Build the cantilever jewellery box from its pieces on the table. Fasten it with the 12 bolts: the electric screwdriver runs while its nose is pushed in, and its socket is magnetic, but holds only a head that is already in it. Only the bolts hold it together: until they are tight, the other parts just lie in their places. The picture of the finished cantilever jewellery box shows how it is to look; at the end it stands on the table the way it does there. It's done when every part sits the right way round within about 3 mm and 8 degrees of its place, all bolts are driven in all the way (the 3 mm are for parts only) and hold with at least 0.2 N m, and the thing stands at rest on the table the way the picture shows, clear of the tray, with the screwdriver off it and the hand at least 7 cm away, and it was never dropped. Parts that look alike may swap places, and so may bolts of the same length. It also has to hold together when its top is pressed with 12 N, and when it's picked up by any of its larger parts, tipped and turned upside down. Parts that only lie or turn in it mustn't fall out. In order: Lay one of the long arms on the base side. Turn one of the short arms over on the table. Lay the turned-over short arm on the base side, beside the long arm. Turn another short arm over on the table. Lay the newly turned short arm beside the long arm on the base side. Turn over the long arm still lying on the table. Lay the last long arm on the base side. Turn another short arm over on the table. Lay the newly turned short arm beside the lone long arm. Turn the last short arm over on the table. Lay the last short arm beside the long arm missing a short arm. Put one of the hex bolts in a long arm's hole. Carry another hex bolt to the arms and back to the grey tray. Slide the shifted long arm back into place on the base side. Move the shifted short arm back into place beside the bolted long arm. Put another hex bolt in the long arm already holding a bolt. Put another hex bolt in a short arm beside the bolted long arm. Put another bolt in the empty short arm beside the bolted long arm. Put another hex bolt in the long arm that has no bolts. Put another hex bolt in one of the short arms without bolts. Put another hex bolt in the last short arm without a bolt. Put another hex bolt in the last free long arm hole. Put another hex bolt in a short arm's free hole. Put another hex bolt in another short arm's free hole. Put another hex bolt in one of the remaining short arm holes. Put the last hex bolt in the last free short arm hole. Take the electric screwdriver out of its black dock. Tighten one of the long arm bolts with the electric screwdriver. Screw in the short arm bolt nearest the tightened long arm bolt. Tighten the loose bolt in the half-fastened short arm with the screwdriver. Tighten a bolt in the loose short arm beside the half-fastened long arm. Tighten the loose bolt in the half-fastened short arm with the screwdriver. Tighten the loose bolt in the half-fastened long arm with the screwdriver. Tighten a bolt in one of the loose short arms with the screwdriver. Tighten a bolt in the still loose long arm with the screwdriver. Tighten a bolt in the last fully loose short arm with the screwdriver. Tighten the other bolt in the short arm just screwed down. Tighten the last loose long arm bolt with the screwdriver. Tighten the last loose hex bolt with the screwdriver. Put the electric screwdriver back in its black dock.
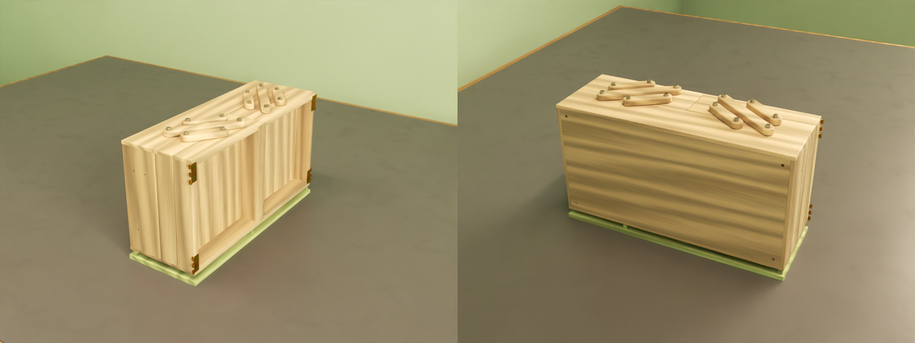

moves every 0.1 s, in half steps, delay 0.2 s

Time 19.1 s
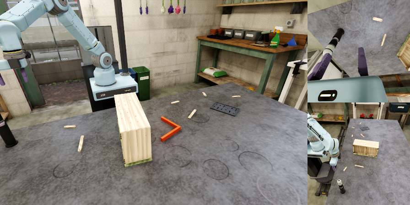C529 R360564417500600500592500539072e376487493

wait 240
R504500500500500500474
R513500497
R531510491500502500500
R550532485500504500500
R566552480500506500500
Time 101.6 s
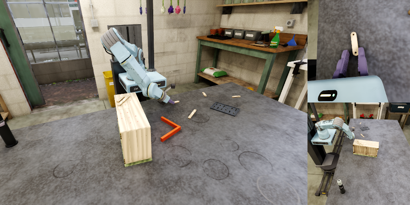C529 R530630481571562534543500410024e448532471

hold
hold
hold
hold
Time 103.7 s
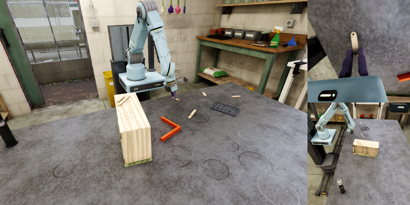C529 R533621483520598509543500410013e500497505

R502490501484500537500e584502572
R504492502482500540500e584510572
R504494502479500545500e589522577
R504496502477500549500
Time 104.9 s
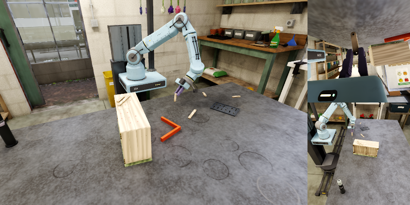C529 R536618484434569469543500410013e551521549

R520516508503500495500
R524514510507500486500
R520514508513500475500
R517512506515500467500
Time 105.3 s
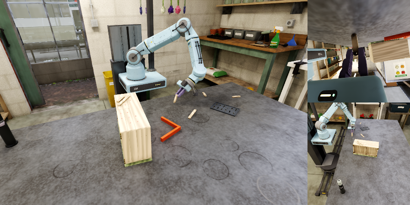C529 R539622486435569469543500410014e552523549

R515512506516500465500
R514514507517500466500
R511514505517500466500
R511514505516500465500
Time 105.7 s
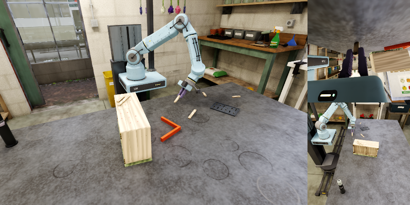C529 R543625488453586478543500410014e545514541

R509514505516500465500
R509516505517500466500
R508516502517500466500
R505516503515500467500
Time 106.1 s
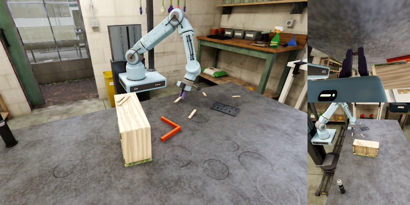C529 R545628489476596489543500410014e535508529

R504514502512500472500
R504510500509500482500
R504510502505500491500
R502510501502500496516
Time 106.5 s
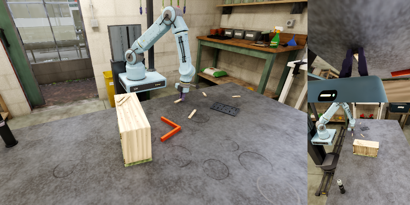C529 R546631489494600497543500410014e526506516

hold
hold
hold
hold
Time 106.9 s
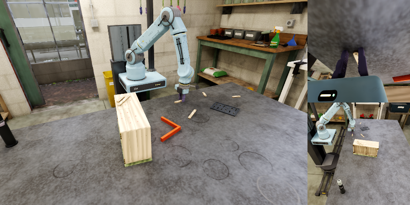C529 R546632489497600498543500410029e525506515

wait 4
R500498500
R501486498
R502470496500498500538
R504468497501484498500
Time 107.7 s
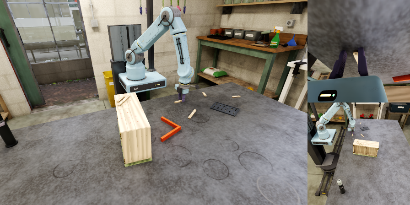C529 R546631489497600498543500410030e525506515

R503476499501468498500
R501482503500452500500e475486492
R502486505500436500500
R500488504501430498500
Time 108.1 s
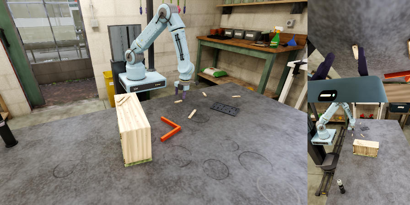C529 R547625489498600498562500421067e520501515

R500490504503426499500
R500490504503428499500
R500488504502426501500
R500488504502428501500
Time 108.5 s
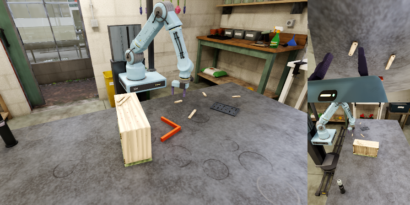C529 R547623490500600499594500465068e514500512

R500488504503430499500
R500490504501432498500
R500490504500438500500
R500496504502454501500
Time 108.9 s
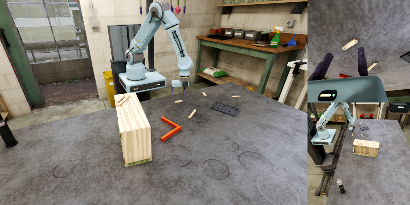C529 R547620491500600499597500524068e509499508

R499502502502470501500
R498508499500486500500
R500510500500494500500
hold
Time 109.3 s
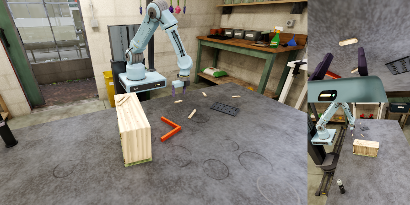C529 R547620492500600500590500543068e507499507

R500502500
hold
hold
hold
hold
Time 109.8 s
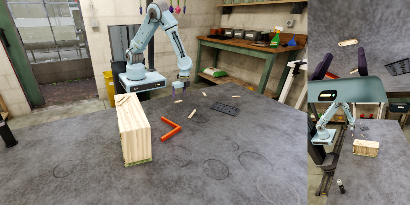C529 R547621492500600500590500543068e507500506

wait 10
R500508500
R498520499
R498532499
R497540501
R497538501
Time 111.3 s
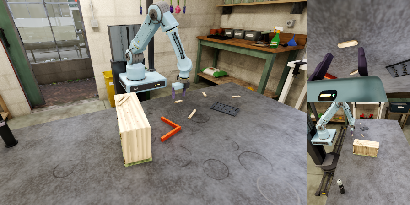C529 R546625491500600500590500543068e510502505

R498528499
R498518499
R500510500
R500504500
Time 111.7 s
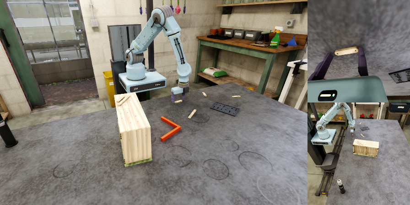C529 R546631491500600500590500543068e513506503

hold
R498500499500500500494
hold
R500500500
R500500500500500500504
